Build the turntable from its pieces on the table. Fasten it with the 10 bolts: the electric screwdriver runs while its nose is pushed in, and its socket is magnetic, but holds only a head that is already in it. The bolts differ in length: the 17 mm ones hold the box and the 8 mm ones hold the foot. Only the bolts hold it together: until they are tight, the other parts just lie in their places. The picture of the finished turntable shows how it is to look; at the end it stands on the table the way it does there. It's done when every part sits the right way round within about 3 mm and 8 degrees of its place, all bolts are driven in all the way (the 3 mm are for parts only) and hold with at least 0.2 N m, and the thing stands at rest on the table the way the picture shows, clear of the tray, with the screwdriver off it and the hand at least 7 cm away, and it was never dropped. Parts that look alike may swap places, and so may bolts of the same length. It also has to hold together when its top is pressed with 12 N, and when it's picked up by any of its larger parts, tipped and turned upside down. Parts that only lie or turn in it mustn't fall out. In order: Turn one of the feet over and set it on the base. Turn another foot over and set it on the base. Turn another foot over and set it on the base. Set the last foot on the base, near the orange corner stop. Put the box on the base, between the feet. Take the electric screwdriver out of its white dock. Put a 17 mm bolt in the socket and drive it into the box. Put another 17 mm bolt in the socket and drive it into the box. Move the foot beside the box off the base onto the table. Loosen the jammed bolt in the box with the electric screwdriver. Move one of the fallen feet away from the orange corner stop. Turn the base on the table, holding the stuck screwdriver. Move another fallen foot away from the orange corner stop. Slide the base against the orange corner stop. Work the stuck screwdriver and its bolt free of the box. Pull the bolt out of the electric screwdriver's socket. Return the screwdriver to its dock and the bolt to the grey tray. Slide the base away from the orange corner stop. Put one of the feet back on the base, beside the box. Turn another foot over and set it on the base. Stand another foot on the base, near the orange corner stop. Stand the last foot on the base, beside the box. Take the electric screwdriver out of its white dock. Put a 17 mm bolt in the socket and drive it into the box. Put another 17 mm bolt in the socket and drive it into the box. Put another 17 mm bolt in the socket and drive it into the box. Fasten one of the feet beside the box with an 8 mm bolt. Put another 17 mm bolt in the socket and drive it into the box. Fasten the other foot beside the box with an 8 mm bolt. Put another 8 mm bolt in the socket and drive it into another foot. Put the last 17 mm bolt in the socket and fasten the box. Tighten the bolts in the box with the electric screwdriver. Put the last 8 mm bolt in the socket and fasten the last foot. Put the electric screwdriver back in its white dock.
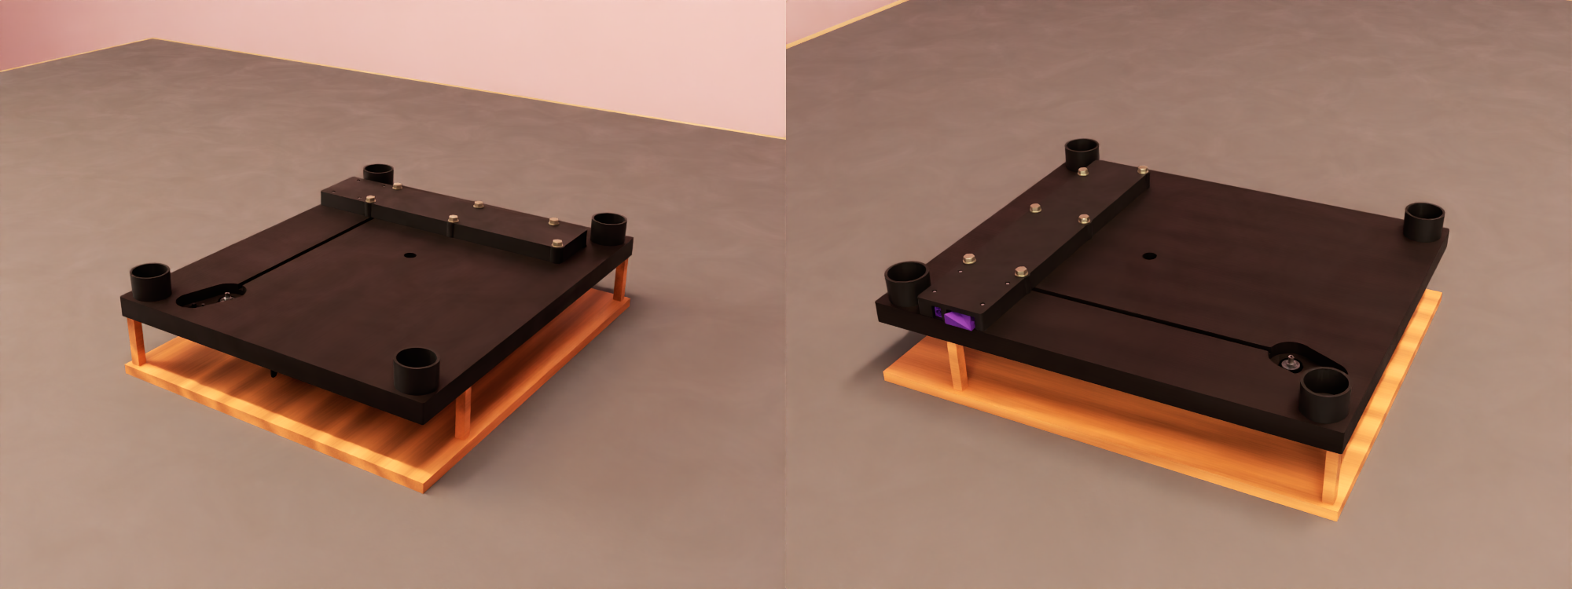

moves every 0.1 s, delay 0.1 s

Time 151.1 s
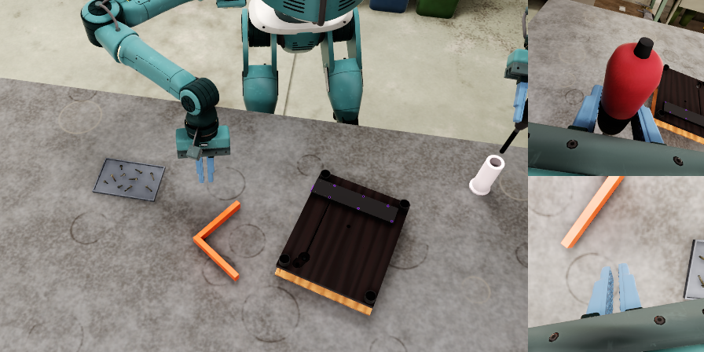C557 R465755412496595470400494495009e412701481 L628699406479550416403499524035e665687522

R454505507496516498500
R462504506497513498500
R473503505497510498500
R484502503498506500500
